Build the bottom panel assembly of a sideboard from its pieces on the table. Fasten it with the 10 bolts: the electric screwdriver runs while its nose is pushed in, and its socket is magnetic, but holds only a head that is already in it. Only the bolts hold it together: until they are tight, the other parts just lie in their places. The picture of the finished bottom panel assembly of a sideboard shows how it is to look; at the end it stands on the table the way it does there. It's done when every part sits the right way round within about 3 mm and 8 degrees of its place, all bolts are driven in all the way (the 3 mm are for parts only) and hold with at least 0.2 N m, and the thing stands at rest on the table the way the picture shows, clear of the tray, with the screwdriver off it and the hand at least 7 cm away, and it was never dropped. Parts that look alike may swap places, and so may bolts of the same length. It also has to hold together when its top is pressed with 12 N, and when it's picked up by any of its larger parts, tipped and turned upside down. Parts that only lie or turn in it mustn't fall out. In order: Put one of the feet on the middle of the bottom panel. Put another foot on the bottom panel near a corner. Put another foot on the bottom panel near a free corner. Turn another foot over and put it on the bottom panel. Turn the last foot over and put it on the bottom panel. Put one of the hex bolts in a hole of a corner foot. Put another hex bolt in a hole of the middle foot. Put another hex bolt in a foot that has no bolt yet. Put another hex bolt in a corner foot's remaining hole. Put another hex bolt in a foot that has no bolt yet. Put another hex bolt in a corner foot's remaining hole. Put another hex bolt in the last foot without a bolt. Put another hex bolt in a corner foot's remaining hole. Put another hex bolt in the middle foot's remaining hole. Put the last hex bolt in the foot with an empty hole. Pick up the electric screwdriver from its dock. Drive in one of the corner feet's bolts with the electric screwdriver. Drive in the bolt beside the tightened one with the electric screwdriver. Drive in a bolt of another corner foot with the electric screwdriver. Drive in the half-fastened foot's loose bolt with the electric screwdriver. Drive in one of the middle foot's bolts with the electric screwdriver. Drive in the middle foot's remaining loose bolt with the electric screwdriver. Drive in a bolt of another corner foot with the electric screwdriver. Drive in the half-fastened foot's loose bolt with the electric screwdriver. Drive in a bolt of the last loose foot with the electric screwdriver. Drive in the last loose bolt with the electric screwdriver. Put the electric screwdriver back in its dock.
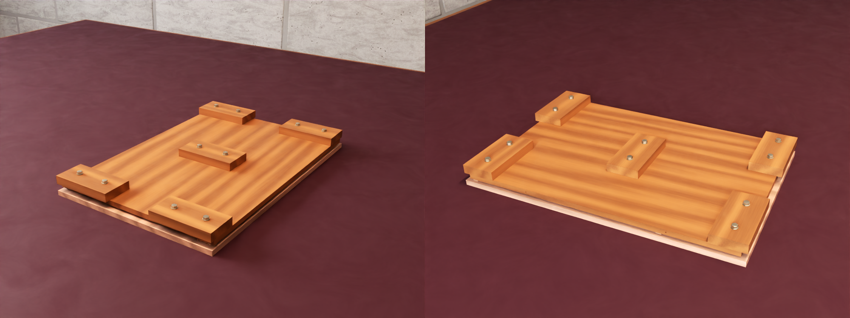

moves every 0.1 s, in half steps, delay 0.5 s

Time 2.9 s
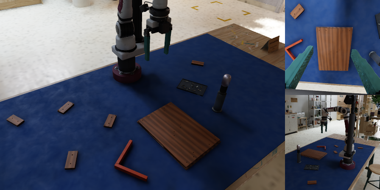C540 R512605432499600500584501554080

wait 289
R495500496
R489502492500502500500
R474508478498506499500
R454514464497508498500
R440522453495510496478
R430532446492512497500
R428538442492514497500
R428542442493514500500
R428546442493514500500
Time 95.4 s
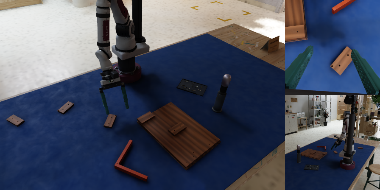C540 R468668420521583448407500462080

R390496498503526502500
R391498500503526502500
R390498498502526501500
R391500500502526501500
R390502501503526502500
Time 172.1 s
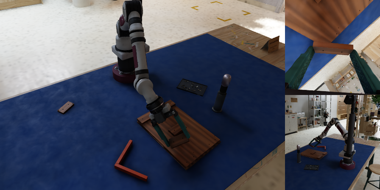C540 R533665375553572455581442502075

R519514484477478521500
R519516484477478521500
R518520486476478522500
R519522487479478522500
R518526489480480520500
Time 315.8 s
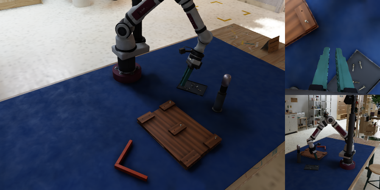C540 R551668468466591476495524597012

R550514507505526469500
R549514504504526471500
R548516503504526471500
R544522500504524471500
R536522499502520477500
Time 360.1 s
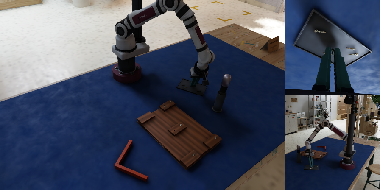C540 R568681482498593537400500495006

R450482409463500523500
R454484407463498520500
R458484405460498518500
R465482405459498515500
R472480403459498512500
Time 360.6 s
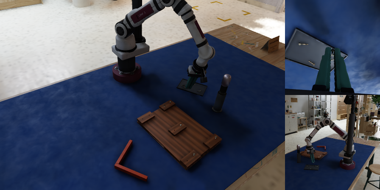C540 R558676469484596521401485497006

R478480402459496509500
R483478401458494506500
R492480402458494504500
R499480403458492499500
R507482403458490496500
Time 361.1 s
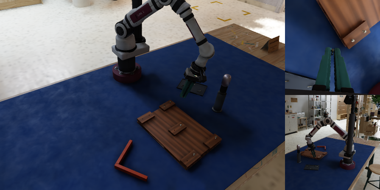C540 R548672448470595493405471503006

R513484408459488495500
R521488414462486492500
R527490416461484489500
R536494420463482486500
R543498428466480482500
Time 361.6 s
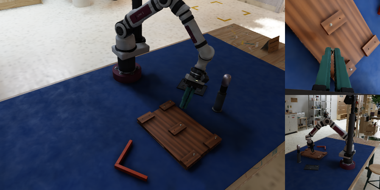C540 R544666421467584458406468512006

R551506438470476480500
R555514446473474480500
R559526454478474479500
R559538464481474479500
R549538477486478482500
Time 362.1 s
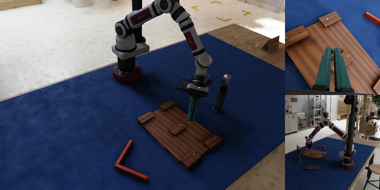C540 R549663399479568429403479509006

R531532488491484488500
R516520495498490493500
R506508499500496497500
hold
hold
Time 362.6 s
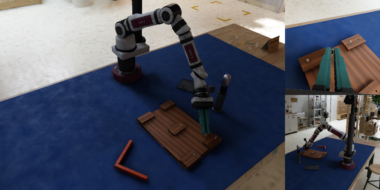C540 R562668386505552415400496492006

hold
hold
hold
hold
R500502500
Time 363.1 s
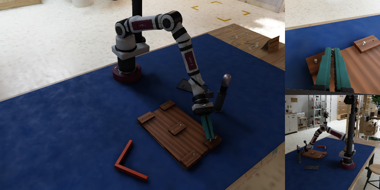C540 R567673384514548414401502485006

hold
R500504500500500503500
R501506498
R501506498500500503500
R501504498500500503500
R500506500
R500506500
R500506500
R500506500
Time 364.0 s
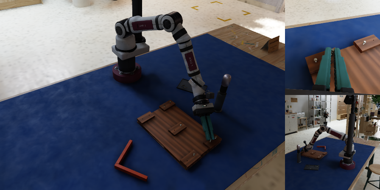C540 R567674384513549414401500485006

R500506500
R500504500
R500504500
hold
R500500500500500500514
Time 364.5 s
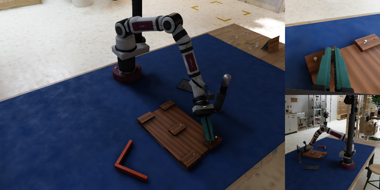C540 R567675384513549414401499485006

R500500500500500500506
hold
hold
hold
hold
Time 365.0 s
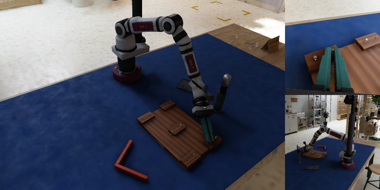C540 R567676384513549414401499485006

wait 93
R500496500
R500488500
R500480500
R499480502500502497500
R499476502500506493500
R496460502502512487500
R495448504504516481500
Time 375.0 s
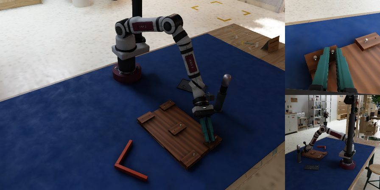C540 R567676384513549414401499485012

R496442505503520475500
R496444505503524472500
R495448506504526471500
R495454506504526471500
R496458509503526472500
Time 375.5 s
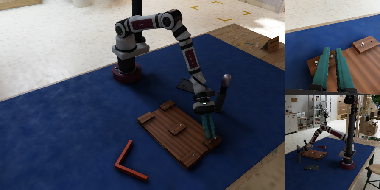C540 R566669384512549414401504489012

R496462509503526472500
R494466508503526472500
R494468508504526471500
R493470510504526471500
R495470511503526472500
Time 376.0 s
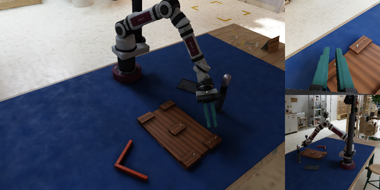C540 R565656386506550414405529509012

R495474511500526473500
R495476511501526471500
R493478512503526472500
R495478514503526472500
R495480514500528473500
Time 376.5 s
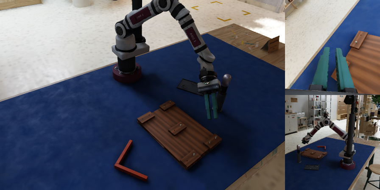C540 R564647388500552415420551531012

R497482515500528473500
R497484515502526474500
R494486515502526474500
R494486515500528473500
R495488516500528473500
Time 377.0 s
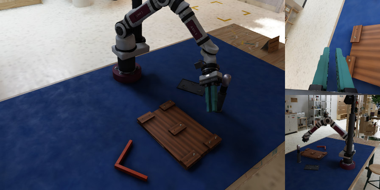C540 R563640392493554416445568548012

R497488518500528473500
R497490518502528474500
R497492518502528474500
R496494519502528474500
R497494520499528474500
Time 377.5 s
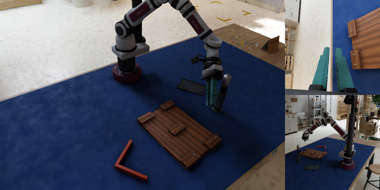C540 R562636396487557419476577558012

R497496520499528474500
R497498520501528476500
R499498522501530476500
R498500523501530476500
R498500523499530474500
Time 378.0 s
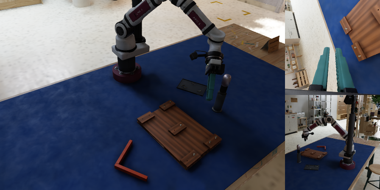C540 R561634400482562423510579561012

R499502524499530477500
R499502524499530477500
R499504524499530477500
R498504526499532477500
R500508527499532477500
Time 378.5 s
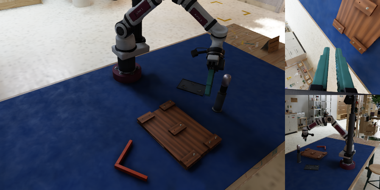C540 R561633406477566429543573553012

R501508526499530477500
R501508526501530478500
R502508528501532478500
R500510530500532480500
R503512530500532480500
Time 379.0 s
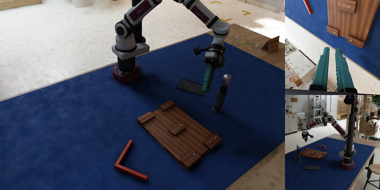C540 R560633412473571435570561537012

R503514530500532480500
R503514530500534480500
R505514531499534482500
R504514532499534482500
R505516534499534482500
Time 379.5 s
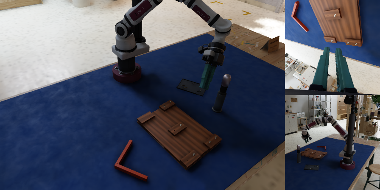C540 R561635419470576442588545514012

R505518534500534483500
R505518534500534483500
R505520534500534483500
R506520536500534483500
R507522538502536484500
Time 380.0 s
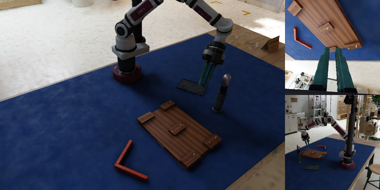C540 R562639427468581451595529486012

R507522538501536486500
R508524536501536486500
R507524538501534486500
R509526539501536486500
R509526539501536488500
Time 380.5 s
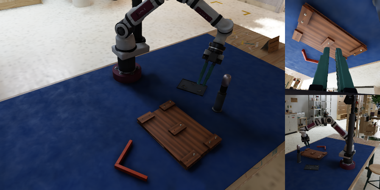C540 R563644436467586460589514457012

R510528537501536488500
R512530538501536488500
R512532541503536490500
R512534541503538490500
R512536541503538490500
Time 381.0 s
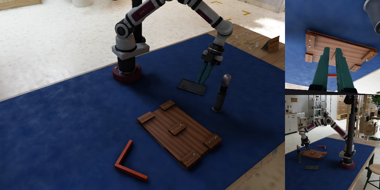C540 R565650446467590471572504430012

R512538541502538491500
R514540542503536492500
R515544543503538492500
R514550542503538492500
R512554541505536494500
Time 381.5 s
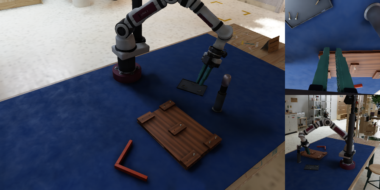C540 R568658456468593483545499411012

R510552537504530495500
R508538526502520497500
R505522514502512497500
hold
R500502500
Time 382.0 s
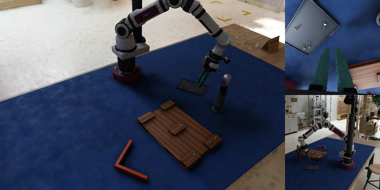C540 R571669467471595495512498401012

R500500500
hold
hold
hold
hold
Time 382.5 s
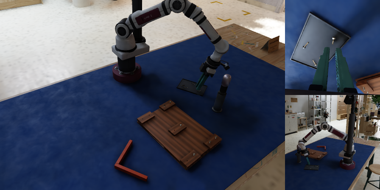C540 R573678472473596502495500400012

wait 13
R503502500
R508506499499502502500
R516512499499504502500
R523518499498506499500
R520520500498506499500
R513518499
R507512500
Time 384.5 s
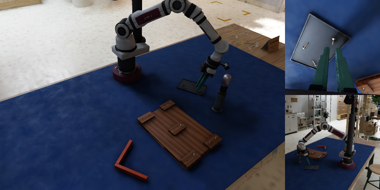C540 R573678472473596502495500400012

R503508500
hold
R500502500500500500488
hold
hold
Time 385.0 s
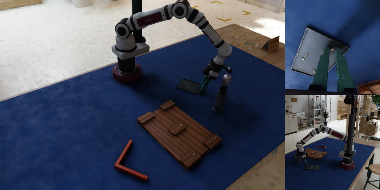C540 R577682472472596502491499400012

hold
hold
hold
hold
hold
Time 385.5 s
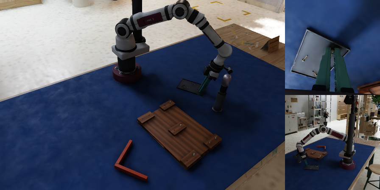C540 R578683472472596502491500400006

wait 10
R498494499
R498484499
R495480496500500497500
R492482491499500494500
R479476477499500487500
R466464462500498480500
R454458451500498473500
R446458445498498469500
R441462442498496466500
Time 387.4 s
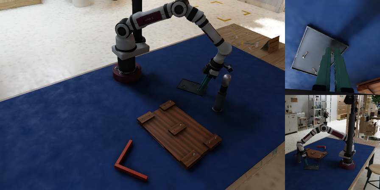C540 R577680472474597501492499400006

R439468441498496466500
R437472441498498466500
R434476442498498466500
R433480443499496464500
R431484445499496464500
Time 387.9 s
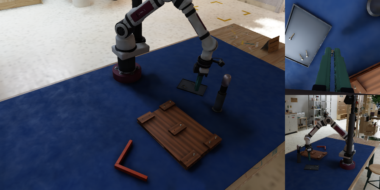C540 R566671461497600501493500400006

R430488446499498464500
R429492448499498464500
R431494449497496463500
R431498452497496463500
R430502454499498464500
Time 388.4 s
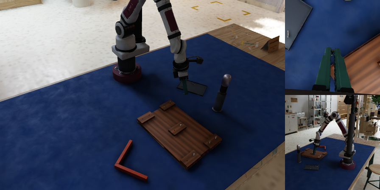C540 R550664446529596500497501400006

R427506454500498466500
R426510456502496464500
R426514458500496463500
R425518460500498463500
R426522463500498466500
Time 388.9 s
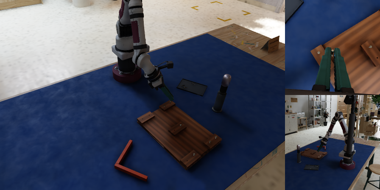C540 R531663433559581501499501400006

R429528468502496467500
R437532474502498470500
R454528481501498478500
R473520490499500487500
R488512496
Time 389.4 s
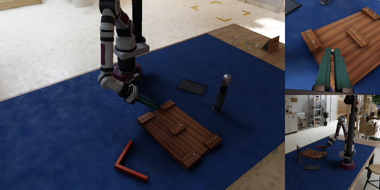C540 R511666422582557503502502400006

hold
hold
hold
hold
hold
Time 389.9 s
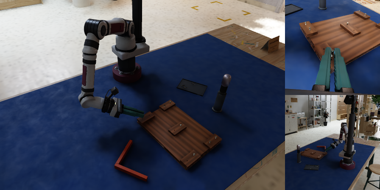C540 R499672417592539505504501400006

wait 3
R500502500501500498500
R500504500503500500500
R498506499503500500500
R498506499503500500500
R498504499503500500500
R501504498
R501506498
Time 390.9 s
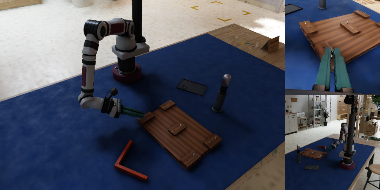C540 R499673417592539505504502400006

R500506500
R500506500
R500504500
R500504500
R500504500
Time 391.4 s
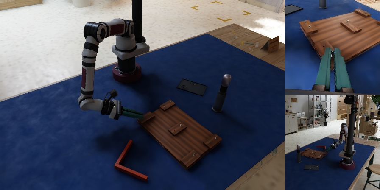C540 R499674417592539506505504400006

R500506500
hold
R500502500
R500502500500500500514
R500500500500500500506
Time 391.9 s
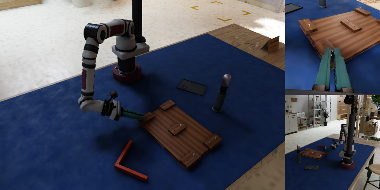C540 R499675417592539506505504400006

R500500500
hold
hold
hold
hold
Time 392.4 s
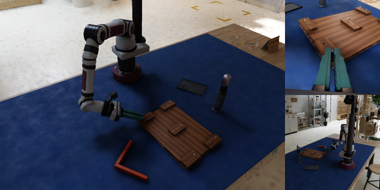C540 R499676417592539506505504400006

hold
hold
hold
hold
hold
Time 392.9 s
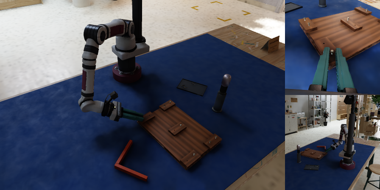C540 R499676417592539506505504400012

hold
hold
hold
hold
hold
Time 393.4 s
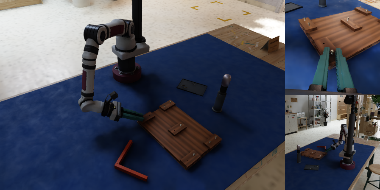C540 R499676417592539506505504400012

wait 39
R500492500
R500482500
R503480502
R505484506500498503500
R517482520498492509500
R534476535498486516496
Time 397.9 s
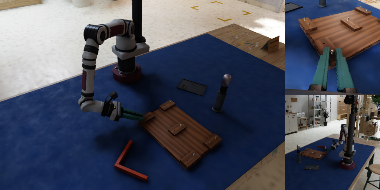C540 R499676417592539506505504400012

R549474548499482522500
R556476559498480526500
R560480564496478529500
R562484565496476529500
R562490565496476529500
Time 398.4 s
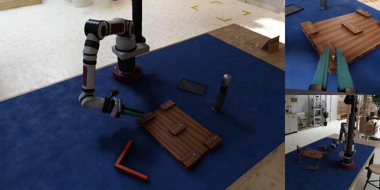C540 R500672419591542507506504400012

R560494564494476528500
R561496562492476528500
R563498563490476527500
R563502563490476527500
R563504563490476527500
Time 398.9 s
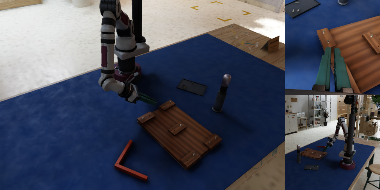C540 R515666433576562520522504403006

R560506564488478526500
R560508567487478525500
R562510565485476524500
R562512565485476524500
R563514563485478524500
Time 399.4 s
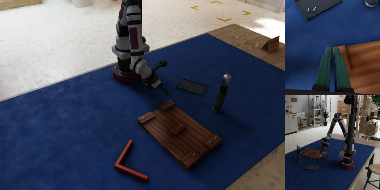C540 R531666449552581527540505409006

R564516562483478523500
R564520562482478521500
R561524562483478520500
R559530558483478517500
R554532552484480515500
